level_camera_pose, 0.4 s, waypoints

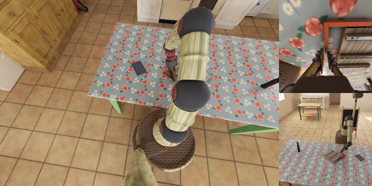R 302 810 517, 32 88 -35, 73 0 68, 12. Base. Camera 1623, 0 91 40, 100 0 0
R575703379532588465573500568012 B500500500

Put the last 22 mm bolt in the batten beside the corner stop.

R574704380555556438574500567012
